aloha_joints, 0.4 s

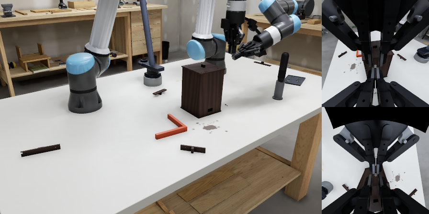R joints 41 19 80 99 90 -29, 442 92 267, 0 0 -100, 94 -34 0, 14. L joints -5 5 113 76 35 -138, 454 121 233, -31 -85 -42, -94 35 0, 2. Camera 1212 -871 544, -72 55 -42, 61 79 0
[-0.086, 0.093, 1.970, 1.327, 0.610, -2.410, 0.02, 0.718, 0.328, 1.394, 1.726, 1.570, -0.503, 0.16]

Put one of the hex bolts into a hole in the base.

[-0.086, 0.093, 1.970, 1.327, 0.610, -2.410, 0.00, 0.718, 0.330, 1.411, 1.746, 1.570, -0.503, 0.16]
